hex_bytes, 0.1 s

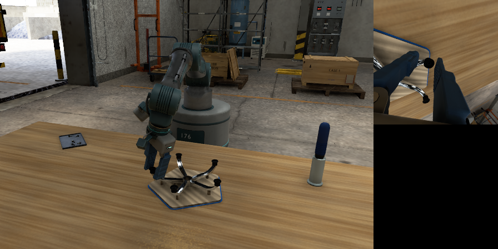R -111 440 837, -22 94 24, -63 -33 70, 38. Base. Camera 1265, 0 34 94, 100 -1 0

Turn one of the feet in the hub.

7FC8207B0800800800883800800800
